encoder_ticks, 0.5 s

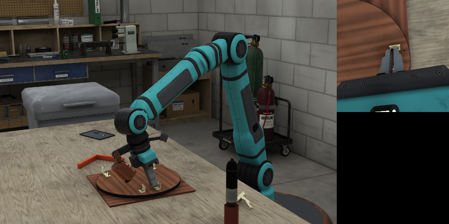R joints -23 14 100 8 82 17, 646 284 43, -30 2 -95, -7 100 4, 6. Camera 1220 1724 644, -39 -89 -23, -91 41 -2
1786,2210,3188,2142,2980,2236,6

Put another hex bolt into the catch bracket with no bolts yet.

1786,2212,3193,2143,2973,2240,3
